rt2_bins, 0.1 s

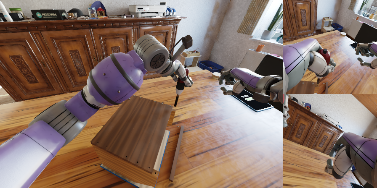R 540 -351 302, 52 13 -85, 85 0 52, 2, tips 18 34 107, 18 59 108, 6 43 74, -10 41 66. L 523 -200 335, -17 -67 -72, -98 17 7, 0, tips 15 -40 123, 24 -48 125, 6 -45 120, -11 -43 54. Base. Head -3 38. Camera 172 -4 566, 78 -4 -62, -5 -100 0

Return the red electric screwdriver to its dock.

0 128 128 128 128 128 128 250 128 128 128 128 128 128 128 128 128 128 128 128 128 128 129 127 126 128 255 128 128 128 128 128 128 128 128 128 128 128 128 128 128 128 128 128
